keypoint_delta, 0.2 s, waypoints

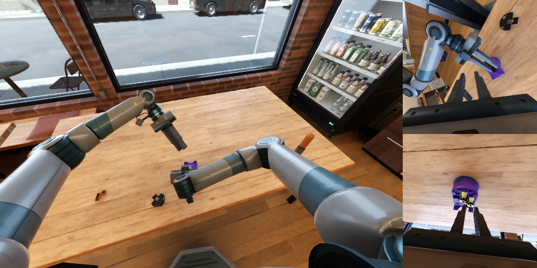R -78 707 419, -7 70 71, -100 1 -10, 23. L -91 542 429, 56 71 -43, -66 70 29, 28. Base. Camera 777, 0 73 69, 100 0 0

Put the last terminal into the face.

R499472500 B500500500
